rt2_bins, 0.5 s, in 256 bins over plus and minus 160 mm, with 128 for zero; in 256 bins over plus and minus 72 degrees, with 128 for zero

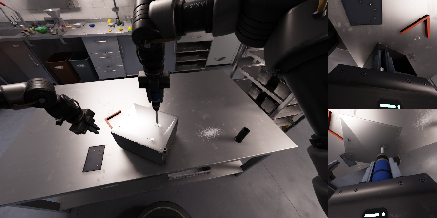R 519 32 1143, 0 0 -100, 0 -100 0, 37. L 490 343 953, 12 -22 -97, 99 -9 14, 8. Base. Camera 131 0 1496, 68 0 -73, -1 -100 0

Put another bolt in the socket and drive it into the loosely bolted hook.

0 128 128 128 128 128 128 254 122 163 78 141 142 204 233 128 128 128
